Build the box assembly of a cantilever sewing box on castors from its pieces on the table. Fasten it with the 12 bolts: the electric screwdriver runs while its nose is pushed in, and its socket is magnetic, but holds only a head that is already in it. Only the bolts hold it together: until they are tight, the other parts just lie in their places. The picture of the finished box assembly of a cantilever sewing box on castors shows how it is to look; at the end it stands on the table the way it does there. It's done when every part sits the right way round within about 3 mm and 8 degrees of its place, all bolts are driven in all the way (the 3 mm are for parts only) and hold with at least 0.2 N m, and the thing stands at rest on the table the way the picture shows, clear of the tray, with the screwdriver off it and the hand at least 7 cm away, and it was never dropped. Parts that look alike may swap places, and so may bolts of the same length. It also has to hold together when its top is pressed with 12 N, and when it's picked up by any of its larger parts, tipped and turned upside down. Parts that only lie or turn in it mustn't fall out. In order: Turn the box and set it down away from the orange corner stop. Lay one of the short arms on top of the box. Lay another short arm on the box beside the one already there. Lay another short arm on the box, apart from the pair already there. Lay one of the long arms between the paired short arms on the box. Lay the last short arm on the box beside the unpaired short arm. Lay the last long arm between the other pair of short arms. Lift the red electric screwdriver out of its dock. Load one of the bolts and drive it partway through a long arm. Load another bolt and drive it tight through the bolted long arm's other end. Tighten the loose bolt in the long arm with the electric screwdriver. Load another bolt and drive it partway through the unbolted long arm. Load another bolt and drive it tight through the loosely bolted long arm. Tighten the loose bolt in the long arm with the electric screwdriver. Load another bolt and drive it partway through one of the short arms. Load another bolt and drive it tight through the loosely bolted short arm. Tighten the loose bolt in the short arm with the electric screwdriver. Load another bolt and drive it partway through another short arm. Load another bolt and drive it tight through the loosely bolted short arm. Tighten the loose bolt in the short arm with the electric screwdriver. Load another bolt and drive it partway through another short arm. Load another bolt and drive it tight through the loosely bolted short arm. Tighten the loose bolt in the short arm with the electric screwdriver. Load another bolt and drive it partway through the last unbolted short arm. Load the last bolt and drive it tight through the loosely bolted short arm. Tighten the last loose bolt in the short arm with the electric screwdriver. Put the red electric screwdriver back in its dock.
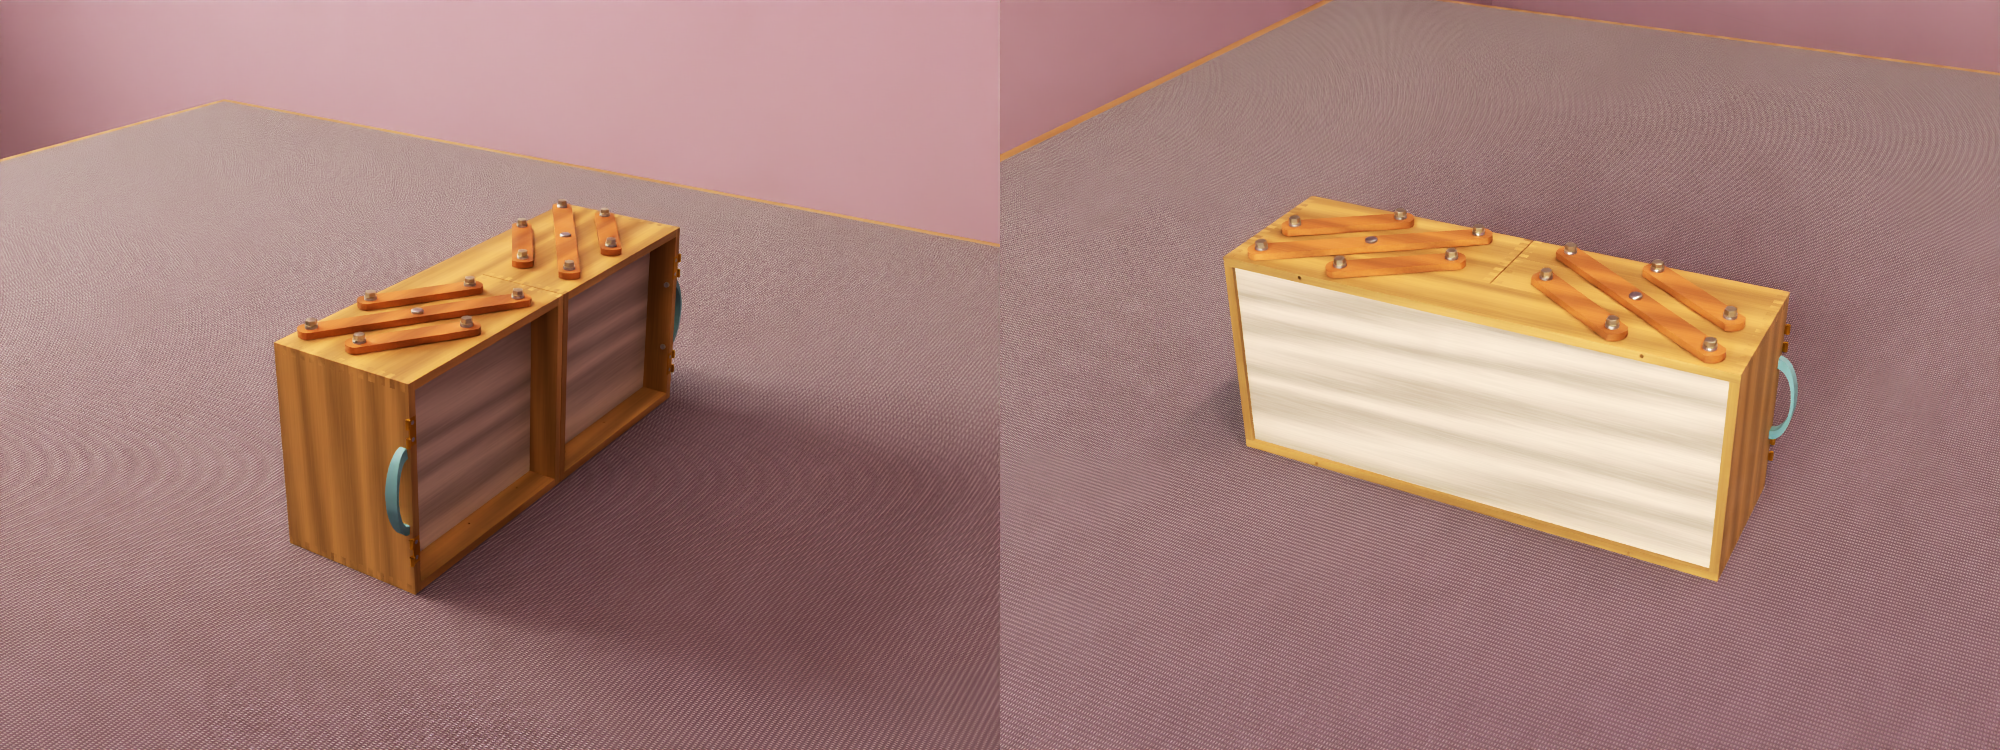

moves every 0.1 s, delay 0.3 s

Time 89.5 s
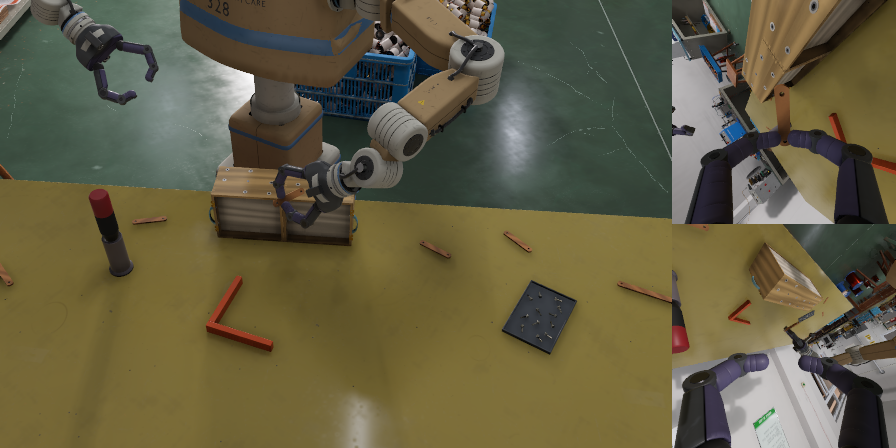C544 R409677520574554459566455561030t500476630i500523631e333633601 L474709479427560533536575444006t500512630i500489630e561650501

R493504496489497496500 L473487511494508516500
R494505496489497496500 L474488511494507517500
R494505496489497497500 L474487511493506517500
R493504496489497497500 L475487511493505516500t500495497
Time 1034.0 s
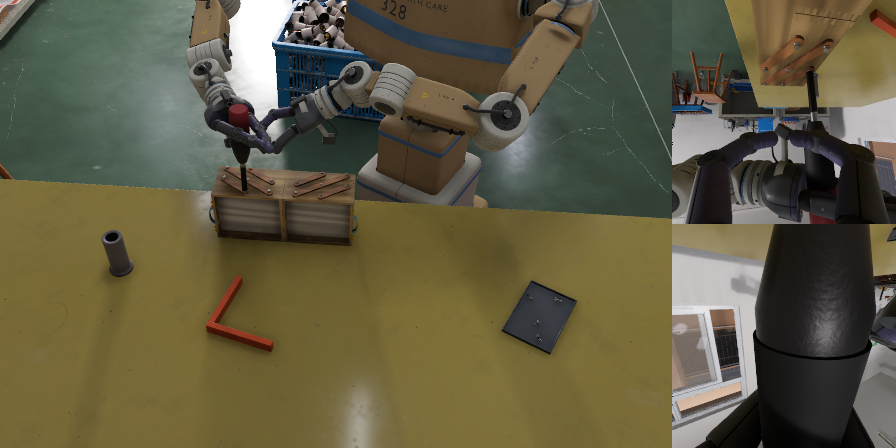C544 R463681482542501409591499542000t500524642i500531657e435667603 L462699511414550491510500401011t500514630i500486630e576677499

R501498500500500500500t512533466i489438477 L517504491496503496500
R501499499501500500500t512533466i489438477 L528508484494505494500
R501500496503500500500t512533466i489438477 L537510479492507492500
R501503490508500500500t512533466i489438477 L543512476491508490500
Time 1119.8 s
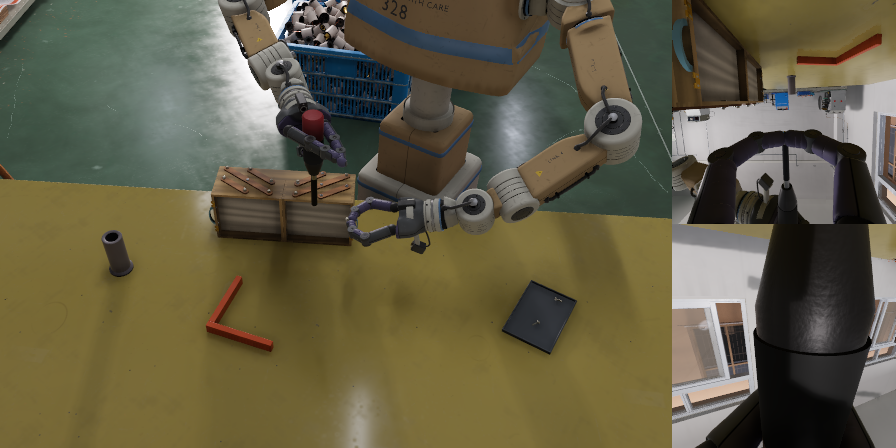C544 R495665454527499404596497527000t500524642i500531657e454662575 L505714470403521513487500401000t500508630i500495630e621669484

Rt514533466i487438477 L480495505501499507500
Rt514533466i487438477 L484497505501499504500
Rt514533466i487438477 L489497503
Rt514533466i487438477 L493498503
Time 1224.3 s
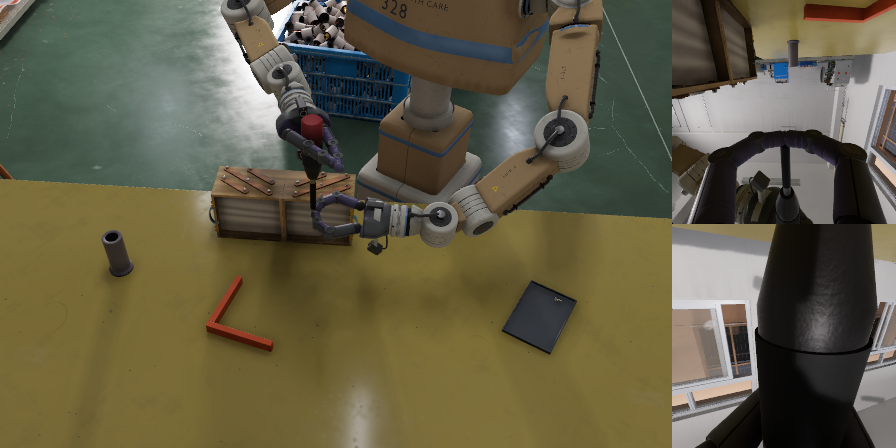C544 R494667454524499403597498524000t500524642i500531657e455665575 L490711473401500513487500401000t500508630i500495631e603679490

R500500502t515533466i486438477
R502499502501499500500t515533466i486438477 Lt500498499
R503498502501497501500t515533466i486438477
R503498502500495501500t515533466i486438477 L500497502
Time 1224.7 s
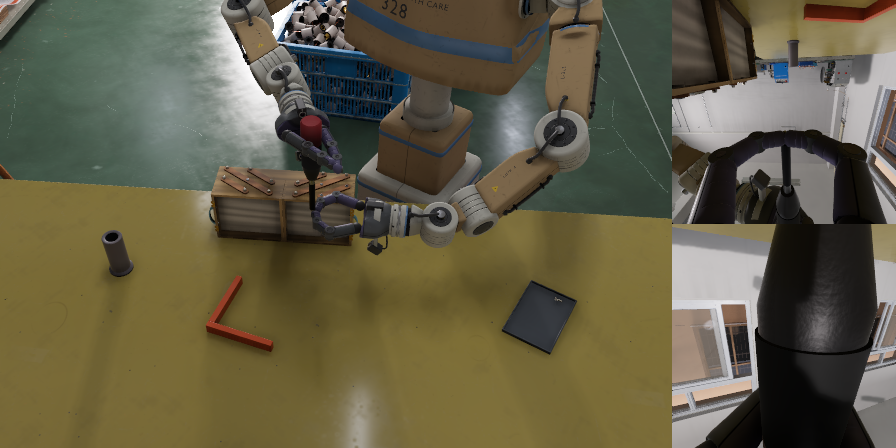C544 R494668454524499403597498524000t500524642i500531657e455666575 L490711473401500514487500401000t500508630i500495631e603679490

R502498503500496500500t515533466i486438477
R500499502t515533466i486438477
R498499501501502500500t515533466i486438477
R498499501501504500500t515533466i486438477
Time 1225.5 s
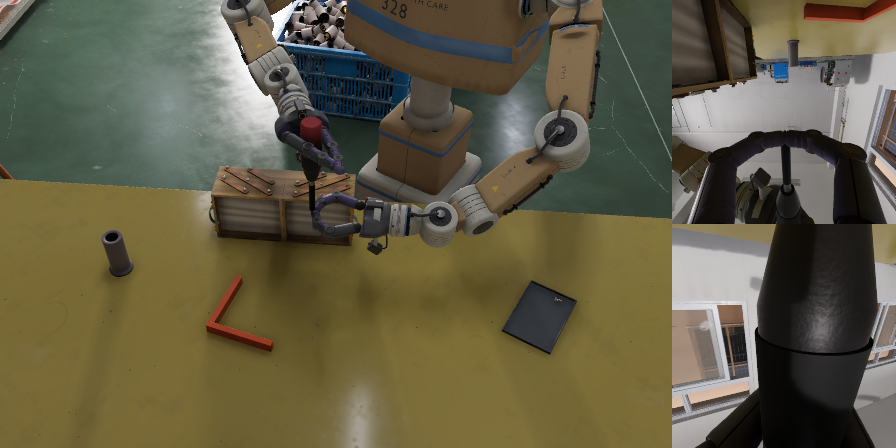C544 R494668454526500403597498526000t500524642i500531657e455665575 L490710473401500513487500401000t500508630i500495631e604679490

R499498502500502500500t515533466i486438477
R501499503501499500500t515533466i486438477
R501498503501496500500t515533466i486438477
R502498502500495500500t515533466i486438477
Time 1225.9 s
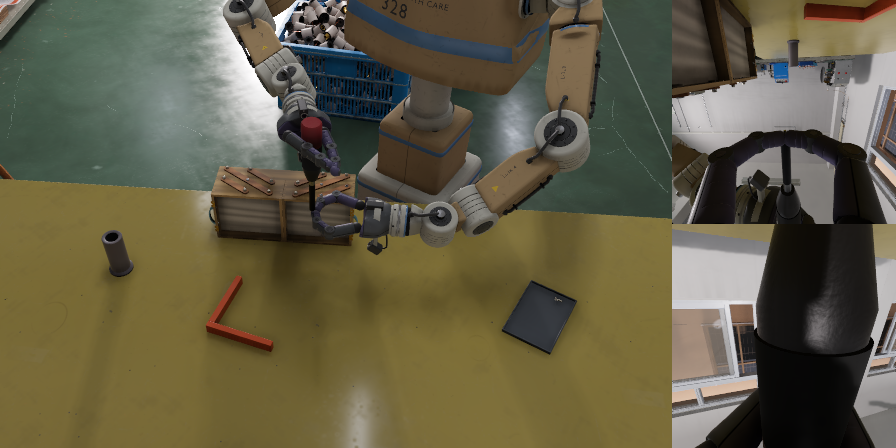C544 R493668454518499402598498518000t500524642i500531657e456667575 L490710473401500513487500401000t500508630i500495631e604679490

R501499502500496500500t515533466i486438476
R501499502t515533466i486438476
Rt515533466i486438477
Rt515533466i486438477
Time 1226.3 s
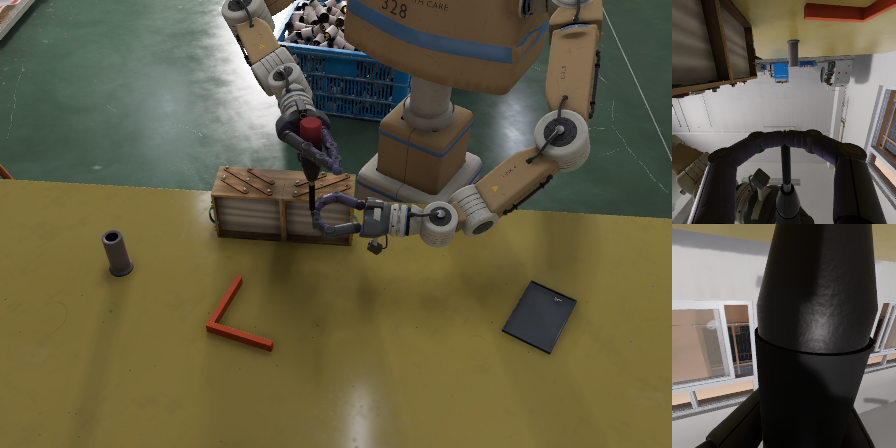C544 R494668454523499403597498523000t500524642i500531657e456666575 L490710473401500513487500401000t500508630i500494631e604679490

R500497501t515533466i486438477
R500495501t515533466i486438477
R500492501t515533466i486438477e500493497
R500490502t515533466i486438477
R500490502t515533466i486438477 L501499502
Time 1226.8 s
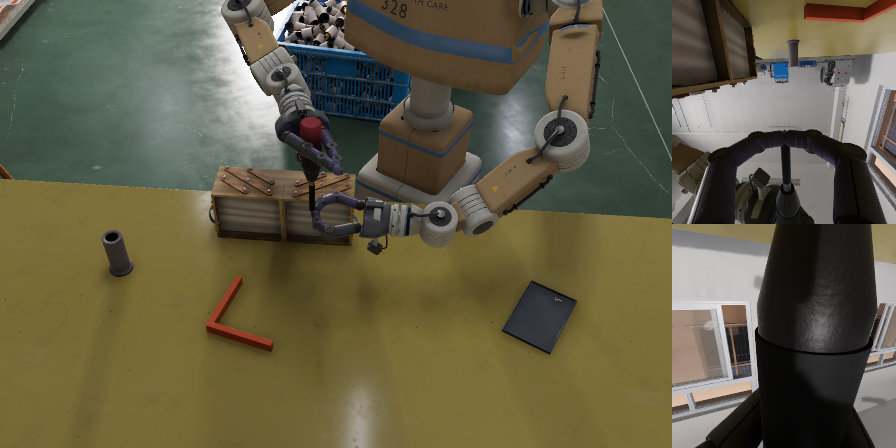C544 R494668454524500403597498524000t500524642i500531657e455666575 L490710473401500513487500401000t500508630i500494631e604679490

R500492502t515533466i486438477
R500494502t515533466i486438477 Li500503499
Rt515533466i486438477 Li500503498
Rt515533466i486438477
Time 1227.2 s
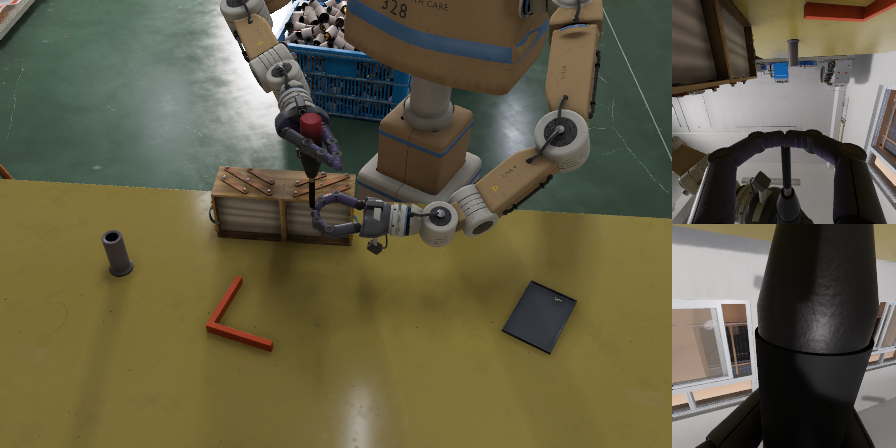C544 R494666454524499403597498524000t500524642i500531657e455664575 L490710473401500513487500401000t500507630i500495631e604679490

Rt515533466i486438477
Rt515533466i486438477
Rt515533466i486438477
Rt515533466i486438477
Rt515533466i486438477
Rt515533466i486438477
Rt515533466i486438477
Rt515533466i486438476
Rt515533466i486438476
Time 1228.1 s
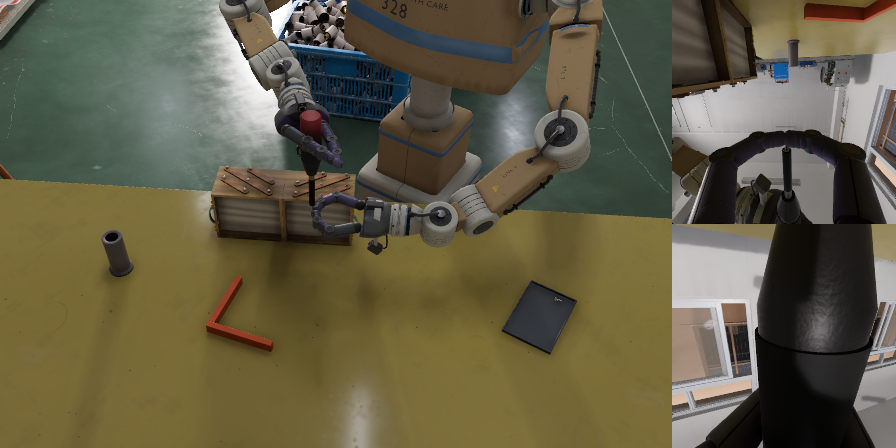C544 R494665454524499403597498524000t500524642i500530657e455664575 L490710473401500513487500401000t500507630i500496630e604679490

Rt515533466i486438477
Rt515533466i486438477
Rt515533466i486438477
Rt515533466i486438477
Rt515533466i486438477
Rt515533466i486438477
Rt515533466i486438477
Rt515533466i486438477
Rt515533466i486438477
Rt515533466i486438477
Rt515533466i486438477
Rt515533466i486438477
Rt515533466i486438477
Rt515533466i486438477
Rt515533466i486438477
Rt515533466i486438477
Rt515533466i486438477
Rt515533466i485438476
Rt515533466i485438476
Rt515533466i485438477
Rt515533466i485438477
Rt515533466i485438477
Rt515533466i485438477
Rt515533466i485438477
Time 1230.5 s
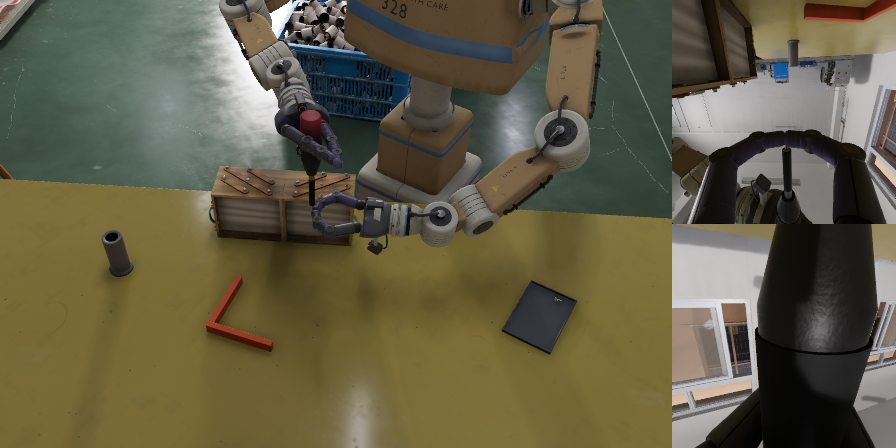C544 R494665454524499403597498524000t500524642i500530657e455664575 L490710473401500513487500401000t500507630i500496630e604679490

Rt515533466i485438477
Rt515533466i485438477
Rt515533466i485438477
Rt515533466i485438477
Rt515533466i485438477
Rt515533466i485438477
Rt515533466i485438477
Rt515533466i485438477
Rt515533466i485438477
Rt515533466i485438477
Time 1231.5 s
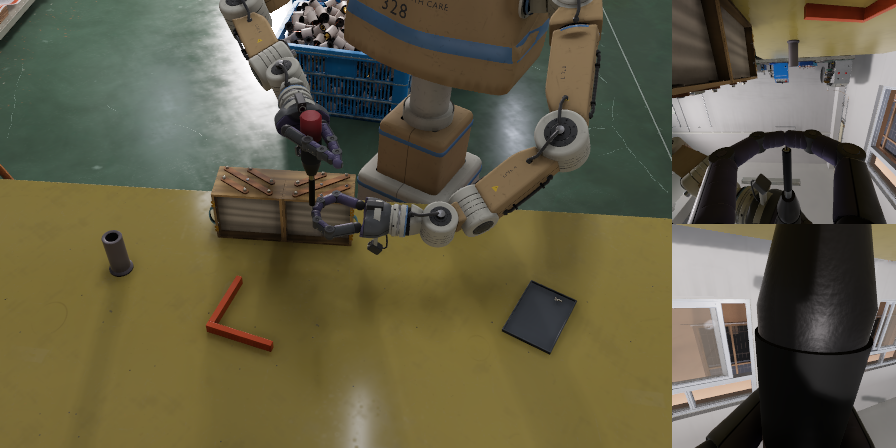C544 R494665454524499403597498524000t500524642i500531657e455664575 L490710473401500513487500401000t500507630i500496630e604679490

Rt515533466i485438477
Rt515533466i485438477
Rt515533466i485438477
Rt515533466i485438476
Rt515533466i485438476
Rt515533466i485438477
Rt515533466i485438477
Rt515533466i485438477
Rt515533466i485438477
Rt515533466i485438477
Rt515533466i485438477
Rt515533466i485438477
Rt515533466i485438477
Rt515533466i485438477
Rt515533466i485438477
Rt515533466i485438477
Rt515533466i485438477
Rt515533466i485438477
Rt515533466i485438477 Lt500500499i500501499
Rt515533466i485438477 Lt500502500i500497500
Rt515533466i485438477 Lt500505500i500493500
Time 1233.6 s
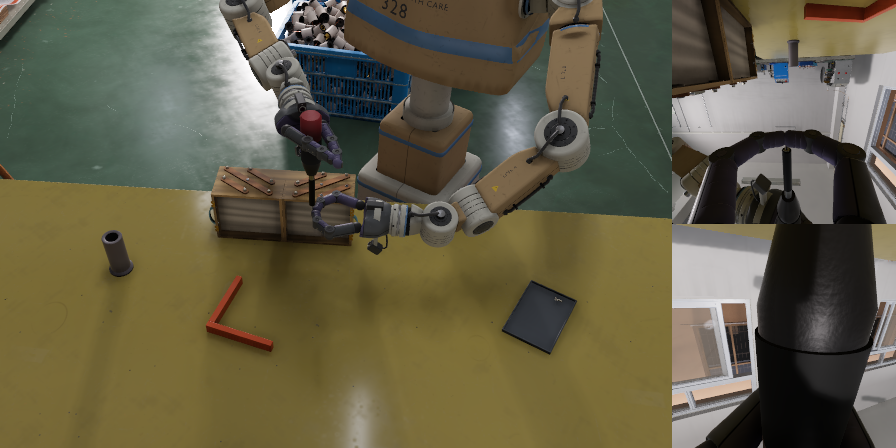C544 R494665454524499403597498524000t500524642i500531657e455664575 L490710473401500513487500401000t500507630i500496630e604679490

Rt515533466i485438477 Lt500505501
Rt515533466i485438477
Rt515533466i485438476 Lt500503500i500496500
Rt515533466i485438476 L502499501t500502500
Rt515533466i485438477 L504499501t500502500i500497500
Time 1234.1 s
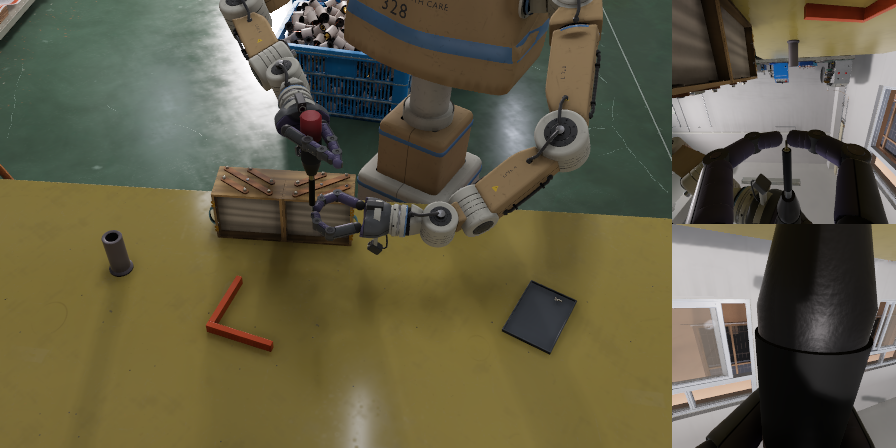C544 R494665454524499403597498524000t500524642i500531657e455664575 L490710473401500513487500401005t500512630i500490630e604679490

R501498503t515533466i485438477 L507498501
R501499505t515533466i485438477 L511497502499500499500
R501501511t515533466i485438477 L514495506499499496500e513487490
R502504517t515533466i485438477 L516492510500498492500
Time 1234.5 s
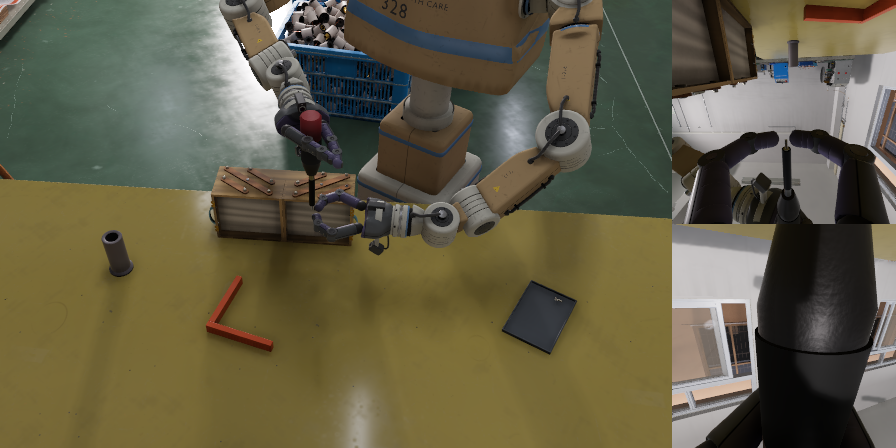C544 R494665454524499403597498524000t500524642i500530657e455664575 L491711473401500513487500401010t500514630i500487630e604679489

R505507526500499500500t515533466i485438477 L516488517500497488500
R506509532500498500500t515533466i485438477 L515487523499496483500
R506511536t515533466i485438477 L515486528499494480500
R506512535500498500500t515533466i485438477 L515485532499494478500
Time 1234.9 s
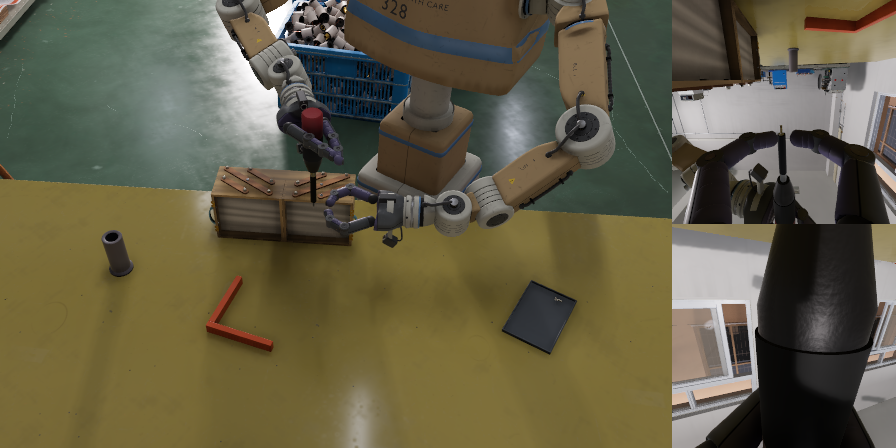C544 R494667459524500403597498524000t500524642i500531657e452665578 L497709475401508511489501401011t500514630i500486630e611674486

R505512531t515533466i485438477 L515484533499494477500
R505510526t515533466i485438477e492506515 L514484532499494477500
R504509518500499500500t515533466i485438477 L512485529499494479500
R502507511t515533466i485438477 L510487525499494482500
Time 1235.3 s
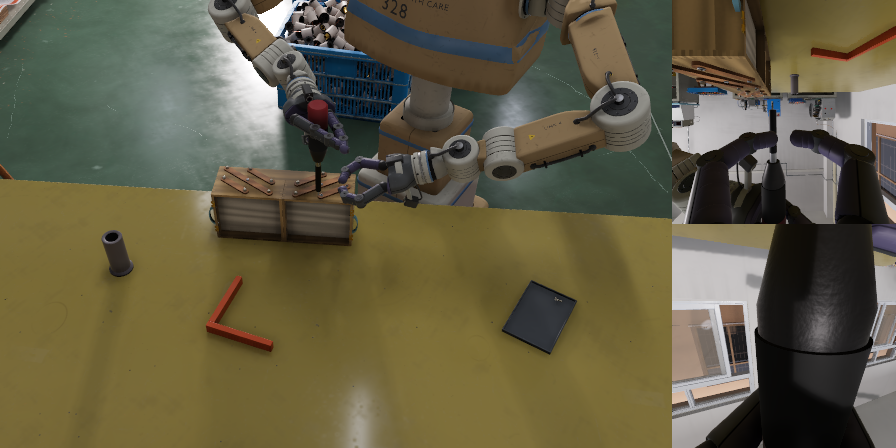C544 R497672473526499404596498526000t500524642i500531657e446671587 L504704487407536502499502400012t500514630i500486630e621659481

R501505505t515533466i485438477 L507490519499495486500
R501503502t515533466i485438477 L504492513500497490500
Rt515533466i485438477 L502496507500498494500
R501499501t515533466i485438477
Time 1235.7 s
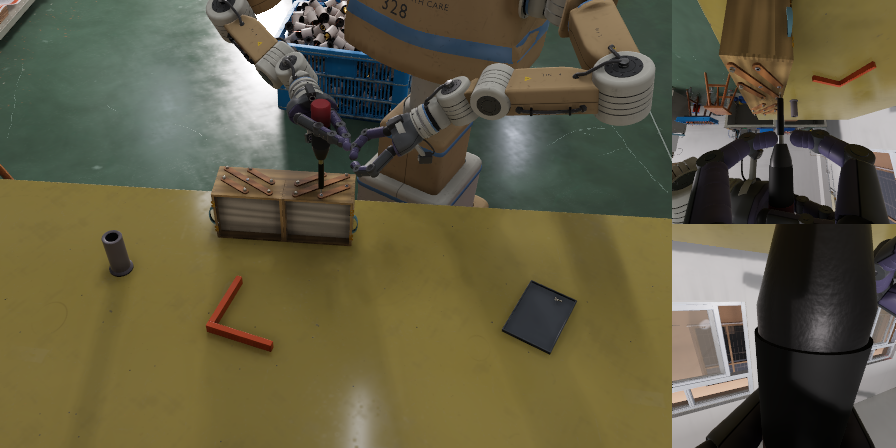C544 R498676479527499404596498527000t500524642i500531657e444674592 L509700497420559494508501400012t500514630i500486630e616644478

Rt515533466i485438477
Rt515533466i485438477
Rt515533466i485438476 L500498501
Rt515533466i485438476
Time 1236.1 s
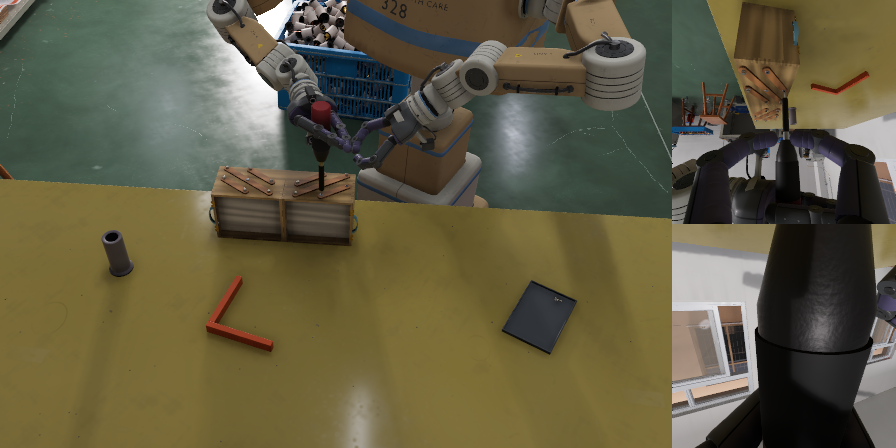C544 R498677479527498404596498527000t500524642i500531657e444674592 L510699499424565492511500401012t500514630i500486630e610638478

Rt515533466i485438477
Rt515533466i485438477
Rt515533466i485438477
Rt515533466i485438477
Rt515533466i485438477
Rt515533466i485438477
Rt515533466i485438477
Rt515533466i485438477
Rt515533466i485438477
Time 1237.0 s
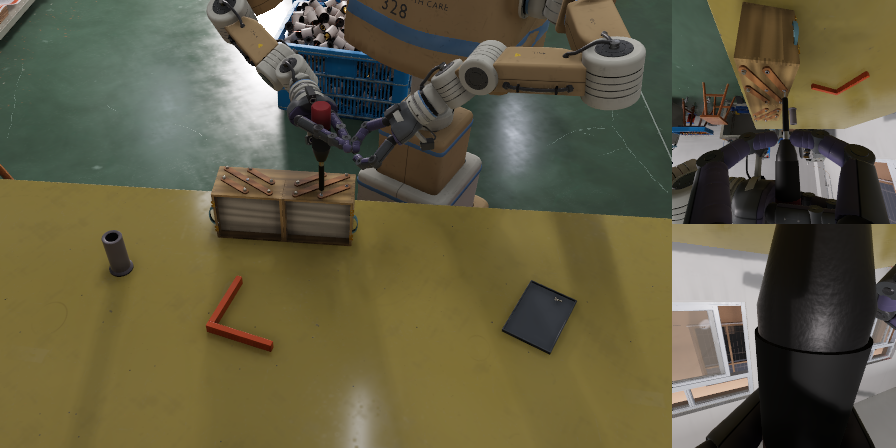C544 R498677479527498404596498527000t500524642i500531657e444674592 L510699499424565492511500401012t500514630i500486630e610637478

Rt515533466i485438477
Rt515533466i485438477
Rt515533466i485438477
Rt515533466i485438477
Rt515533466i485438477
Rt515533466i485438477
Rt515533466i485438477
Rt515533466i485438477
Rt515533466i485438477
Rt515533466i485438476
Rt515533466i485438476
Rt515533466i485438477
Rt515533466i485438477
Rt515533466i485438477
Rt515533466i485438477
Rt515533466i485438477
R500499502t515533466i485438477
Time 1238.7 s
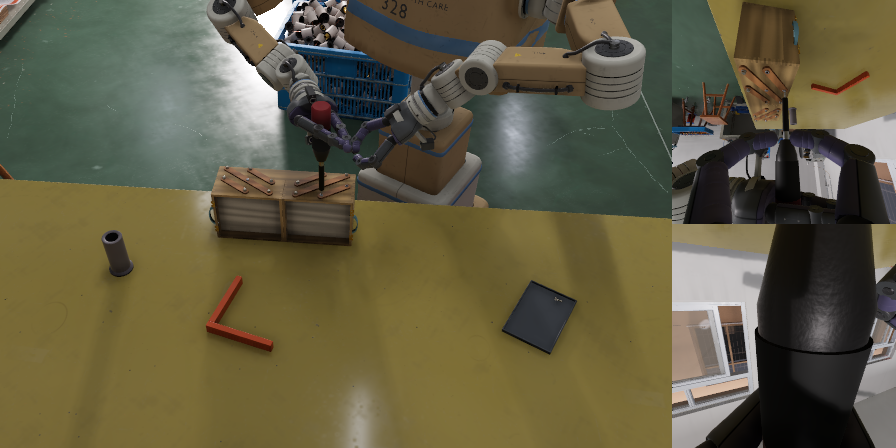C544 R498677479527498404596498527000t500524642i500531657e444674592 L510699499424565492511500401012t500514630i500486630e610637478

R500500503t515533466i485438477
Rt515533466i485438477
R500500502t515533466i485438477
R501500501t515533466i485438477
R501501501t515533466i485438477
Rt515533466i485438477
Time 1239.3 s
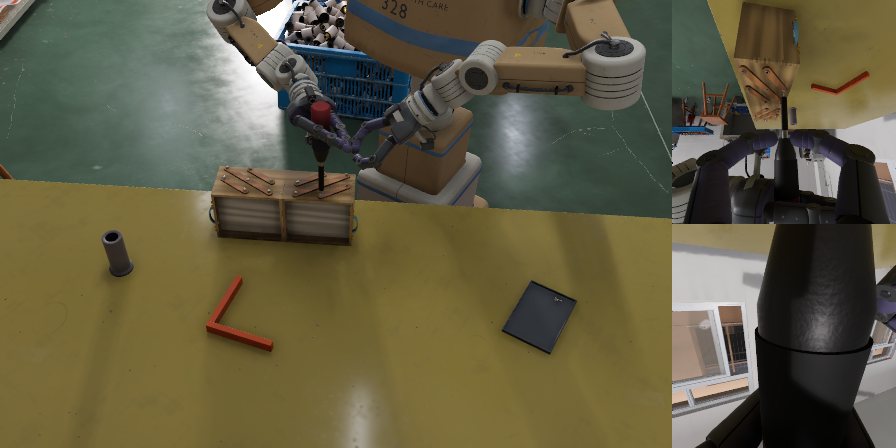C544 R498677480527498404596498527000t500524642i500531657e444675592 L510699499424565492511500401012t500514630i500486630e610637478

Rt515533466i485438477
Rt515533466i485438477
Rt515533466i485438477
Rt515533466i485438477
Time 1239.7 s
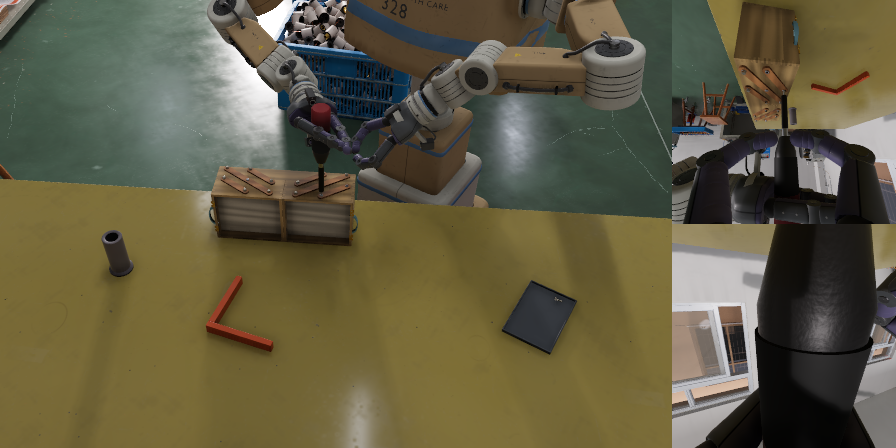C544 R498678479527498404596498527000t500524642i500531657e445675592 L510699499424565492511500401012t500514630i500486630e610637478

Rt515533466i485438477
Rt515533466i485438477
Rt515533466i485438477
Rt515533466i485438476
Rt515533466i485438476
Rt515533466i485438477
Rt515533466i485438477
Rt515533466i485438477
Rt515533466i485438477
Rt515533466i485438477
Rt515533466i485438477
Rt515533466i485438477
Rt515533466i485438477
Rt515533466i485438477
Rt515533466i485438477
Rt515533466i485438477
Rt515533466i485438477
Rt515533466i485438477
Rt515533466i485438477
Rt515533466i485438477
Rt515533466i485438477
Rt515533466i485438477
Rt515533466i485438477
Rt515533466i485438476
Rt515533466i485438476
Rt515533466i485438477
Rt515533466i485438477
R500499502t515533466i485438477
R499499502t515533466i485438477
R499499502t515533466i485438477
R499499501t515533466i485438477
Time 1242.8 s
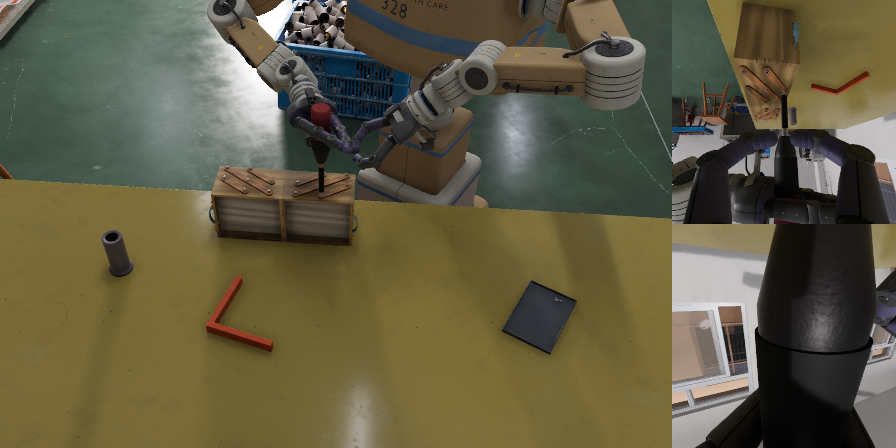C544 R498678479527498404596498527000t500524642i500531657e445675592 L510699499424565492511500401012t500514630i500486630e610637478

Rt515533466i485438477
R500499501t515533466i485438477
R500500501t515533466i485438477
R500501501t515533466i485438477
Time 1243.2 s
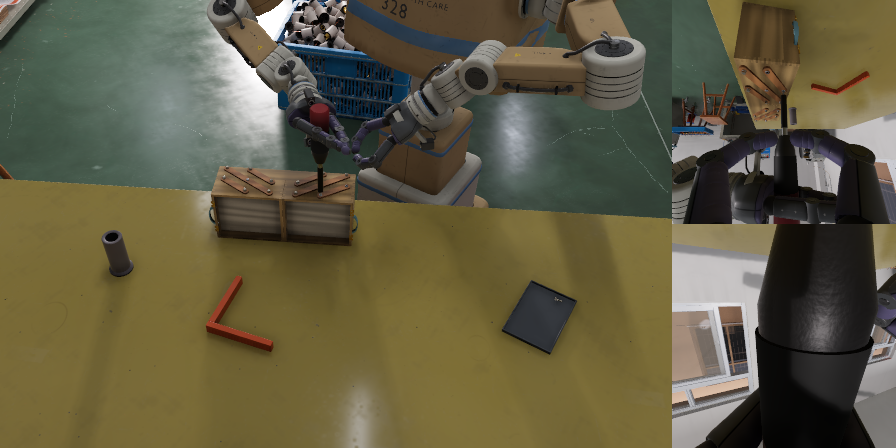C544 R497679480527498404596498527000t500524642i500531657e444675593 L510699499424565492511500401012t500514630i500486630e610637478

Rt515533466i485438477
R500499502t515533466i485438477
R500499502t515533466i485438477
Rt515533466i485438477
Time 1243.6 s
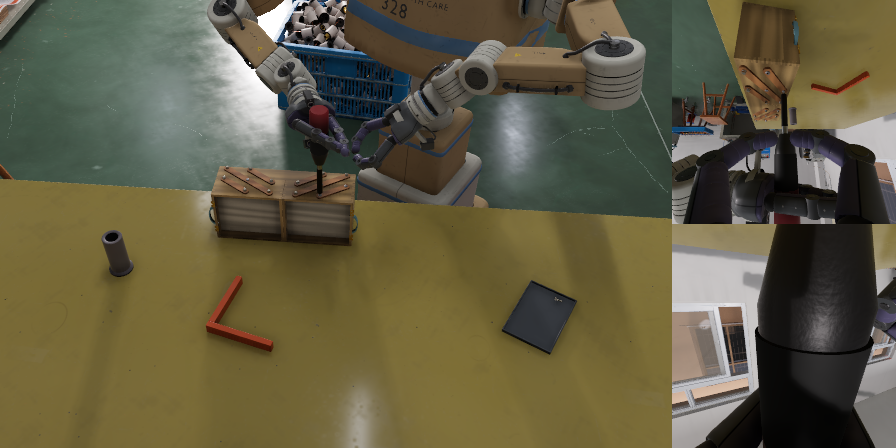C544 R497680479527498404596498527000t500524642i500531657e445676593 L510699499424565492511500401012t500514630i500486630e610637478

Rt515533466i485438477
Rt515533466i485438477
Rt515533466i485438477
Rt515533466i485438477
Rt515533466i485438477
Rt515533466i485438476
Rt515533466i485438476
Rt515533466i485438477
Rt515533466i485438477
Rt515533466i485438477
Rt515533466i485438477
Rt515533466i485438477
Rt515533466i485438477
Rt515533466i485438477
Rt515533466i485438477
Rt515533466i485438477
Rt515533466i485438477
Rt515533466i485438477
Rt515533466i485438477
Rt515533466i485438477
Rt515533466i485438477
Rt515533466i485438477
Rt515533466i485438477
Rt515533466i485438477
Rt515533466i485438477
Rt515533466i485438477
Rt515533466i485438476
Rt515533466i485438476
Rt515533466i485438477
Rt515533466i485438477
Rt515533466i485438477
Rt515533466i485438477
Rt515533466i485438477
Rt515533466i485438477
Rt515533466i485438477
Rt515533466i485438477
Rt515533466i485438477
Rt515533466i485438477
Rt515533466i485438477
Rt515533466i485438477
Rt515533466i485438477
Rt515533466i485438477
Rt515533466i485438477
Rt515533466i485438477
Rt515533466i485438477
Rt515533466i485438477
Rt515533466i485438477
Rt515533466i485438476
Rt515533466i485438476
Rt515533466i485438477
Rt515533466i485438477
Rt515533466i485438477
Rt515533466i485438477
Rt515533466i485438477
Rt515533466i485438477
Rt515533466i485438477
Rt515533466i485438477
Rt515533466i485438477
Rt515533466i485438477
Rt515533466i485438477
Rt515533466i485438477
Rt515533466i485438477
Rt515533466i485438477
Rt515533466i485438477
Rt515533466i485438477
R501499501t515533466i485438477
R501501501t515533466i485438477
R501502501499500500500t515533466i485438477
R500504501t515533466i485438476
R500504501499500500500t515533466i485438476
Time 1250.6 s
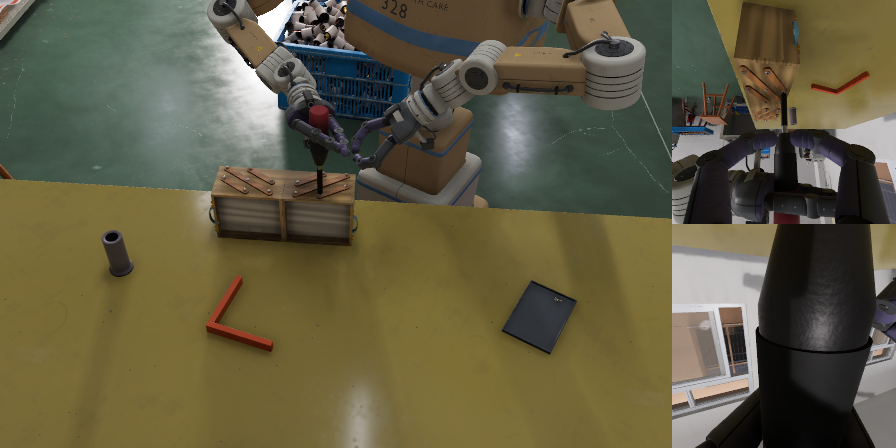C544 R497680480527499404596498527000t500524642i500531657e444676593 L510699499424565492511500401012t500514630i500486630e610637478

Rt515533466i485438477
Rt515533466i485438477
Rt515533466i485438477
Rt515533466i485438477
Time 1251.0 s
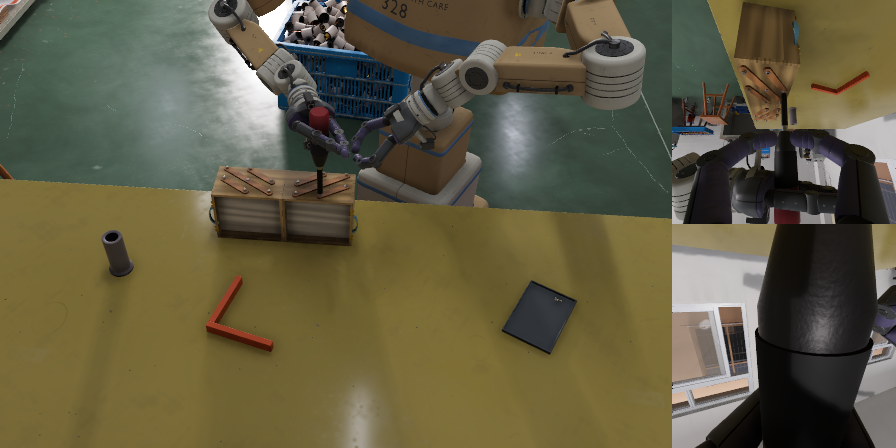C544 R497680479527498404596498527000t500524642i500530657e445676593 L510699499424565492511500401012t500514630i500486630e610637478

Rt515533466i485438477
Rt515533466i485438477
Rt515533466i485438477
Rt515533466i485438477
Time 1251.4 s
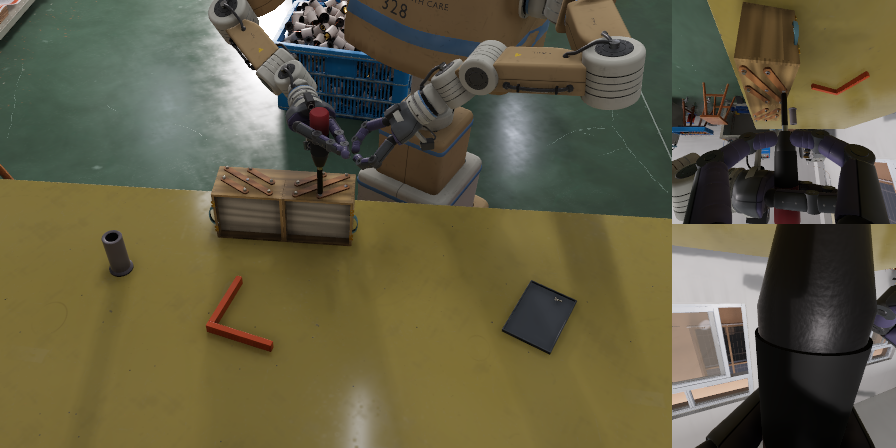C544 R497681479527499404596498527000t500524642i500531657e445676593 L510699499424565492511500401012t500514630i500486630e610637478

Rt515533466i485438477
Rt515533466i485438477
Rt515533466i485438477
Rt515533466i485438477
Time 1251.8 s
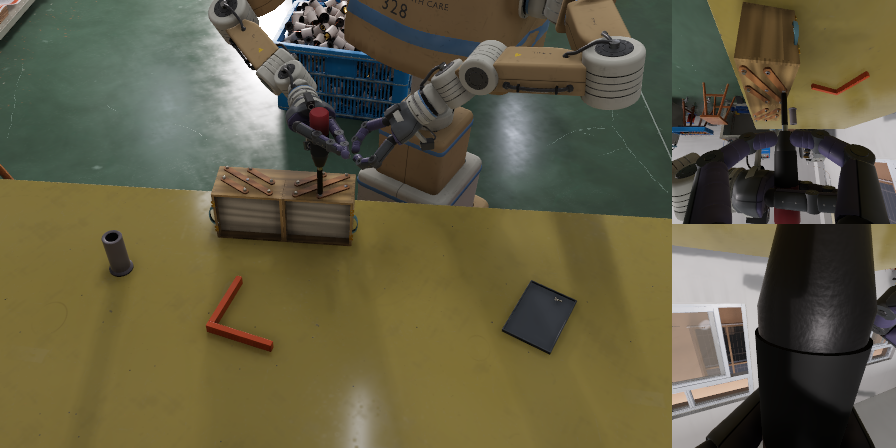C544 R497681479527499404596498527000t500524642i500531657e445676593 L510699499424565492511500401012t500514630i500486630e610637478

Rt515533466i485438477
Rt515533466i485438477
R500500501500500500500t515533466i485438477
R500499501t515533466i485438477
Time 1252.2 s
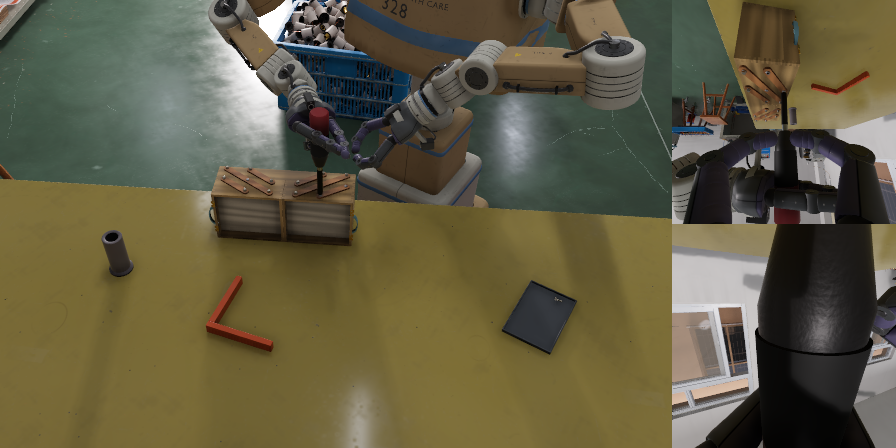C544 R497681479527499404596498527000t500524642i500531657e445676593 L510699499424565492511500401012t500514630i500486630e610637478

R501498501500500500500t515533466i485438477
R501498501t515533466i485438477
Rt515533466i485438477
Rt515533466i485438476
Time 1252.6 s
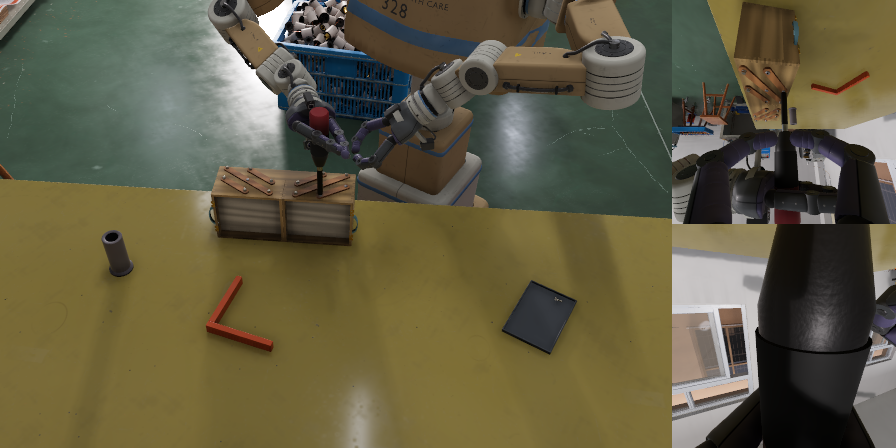C544 R497681479527499404596498527000t500524642i500531657e445676593 L510699499424565492511500401012t500514630i500486630e610637478

Rt515533466i485438476
Rt515533466i485438477
Rt515533466i485438477
Rt515533466i485438477
Rt515533466i485438477
Rt515533466i485438477
Rt515533466i485438477
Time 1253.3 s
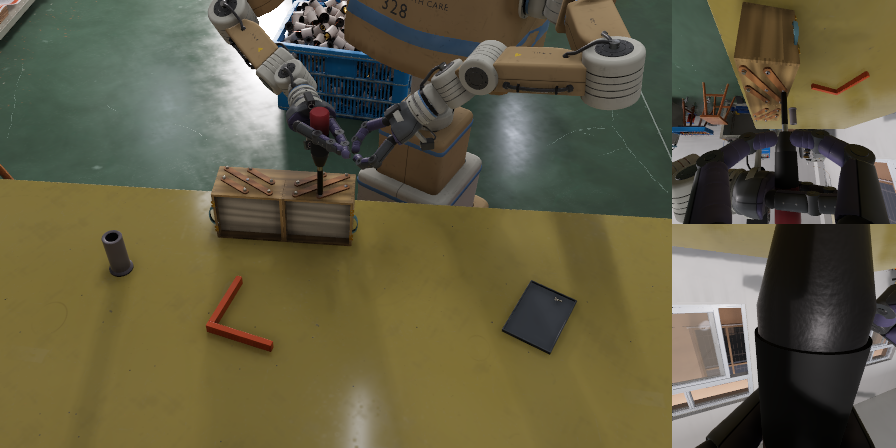C544 R497680479527499404596498527000t500524642i500531657e445676593 L510699499424565492511500401012t500514630i500486630e610637478

Rt515533466i485438477
Rt515533466i485438477
Rt515533466i485438477
Rt515533466i485438477
Rt515533466i485438477
Rt515533466i485438477
Rt515533466i485438477
Rt515533466i485438477
Rt515533466i485438477
Rt515533466i485438477
Rt515533466i485438477
Rt515533466i485438477
Rt515533466i485438477
Rt515533466i485438476
Rt515533466i485438476
Rt515533466i485438477
Rt515533466i485438477
Rt515533466i485438477
Rt515533466i485438477
Rt515533466i485438477
Rt515533466i485438477
Rt515533466i485438477
Rt515533466i485438477
Rt515533466i485438477
Rt515533466i485438477
Rt515533466i485438477
Rt515533466i485438477
Rt515533466i485438477
Rt515533466i485438477
Rt515533466i485438477
Rt515533466i485438477
Rt515533466i485438477
Rt515533466i485438477
Rt515533466i485438477
Rt515533466i485438476
Rt515533466i485438476
Rt515533466i485438477
Rt515533466i485438477 L501499501
Rt515533466i485438477 L507501499499501499500
R500498501t515533466i485438477 L514505496499502497500t500499500e511497500
R500498500501500500500t515533466i485438477 L525509490498503494500i500501500
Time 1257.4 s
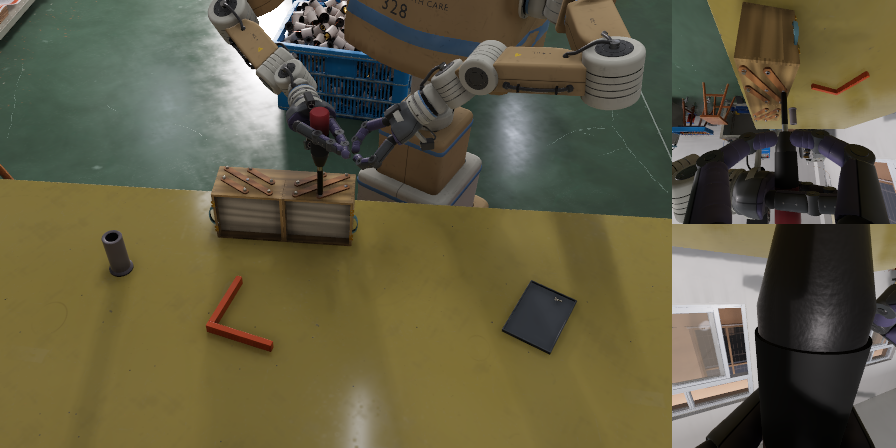C544 R497680479527499404596498527000t500524642i500530657e445676593 L510699499424565492511500401012t500514630i500486630e610637478

R500499498503500500500t515533466i485438477 L535513484497504492500i500501500
R500502492507500499500t515533466i485438477 L542517481497505490500t500498499i500503499
R499505485512500499500t515533466i485438477 L544518480497505490500
R499508481516500499500t515533466i485438477 L544517480497505489500t500498499
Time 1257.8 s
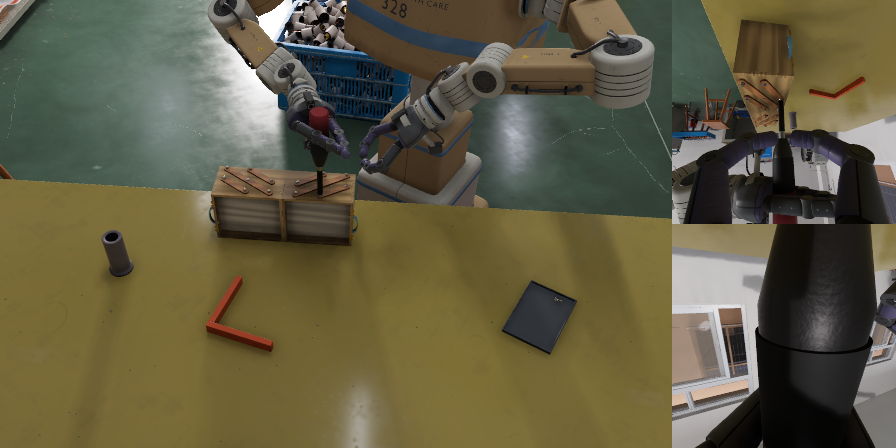C544 R497680479527500404596498527000t500524642i500531657e445675593 L515701497427568493508498400011t500514630i500486630e614636478

R498510480517500499500t515533466i485438477 L544517481497506489500
R498512481518500499500t515533466i485438477 L543517481497506490500t500499500i500501500e526498506
R498513482518500499500t515533466i485438477 L544518481498506489500t500499500
R499511486515500499500t515533466i485438477 L542518481498506489500i500501500
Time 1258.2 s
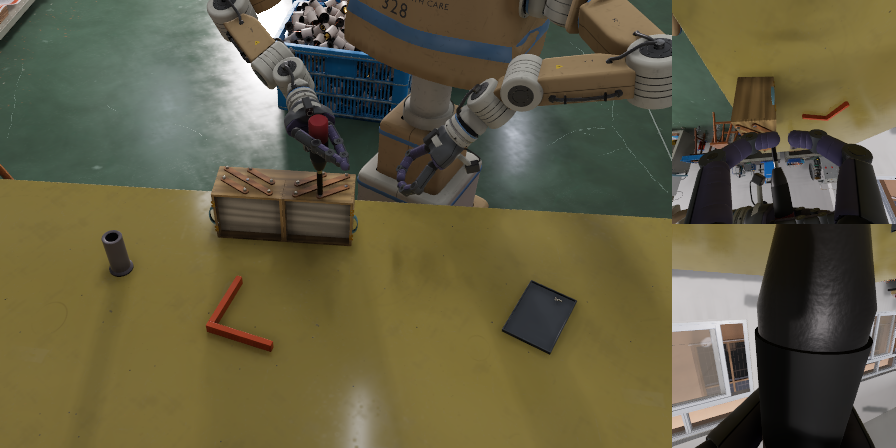C544 R497684473528514405596493527000t500524642i500531657e446670587 L534709489437577494500493400007t500512629i500488630e629637480

R499508491512500499500t515533466i485438477 L542519482498506489500t500499500i500501500
R499499496507500499500t515533466i485438477 L541517483498506490500t500501501i500500501
R499492499t515533466i485438477 L543516482498506489500
R500486501500500500500t515533466i485438477 L543517482498506489500
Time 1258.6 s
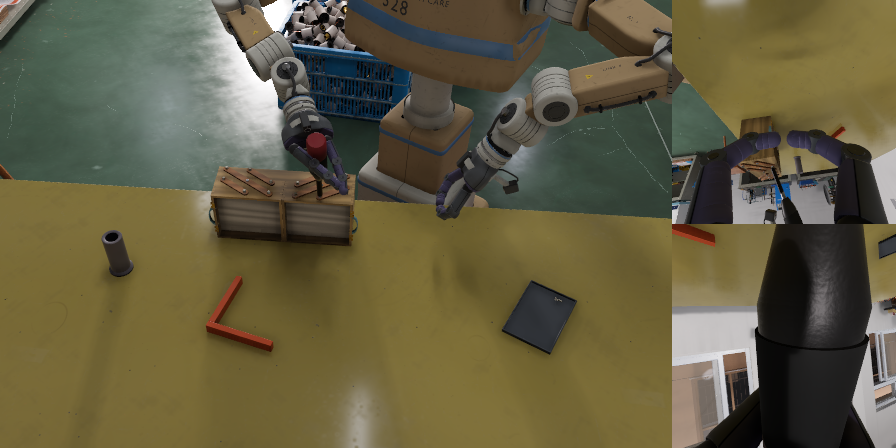C544 R496690465528535411596486524000t500524642i500530657e450662579 L553717481448586497490491401005t500511629i500489629e640637483

R499482500497500500500t515533466i485438477 L542517482498507490500
R498478497493500501500t515533466i485438477 L543518481498507490500
R499475495490500501500t515533466i485438477 L544518480499507489500
R499473492487500501500t515533466i485438476 L543518482499506489500
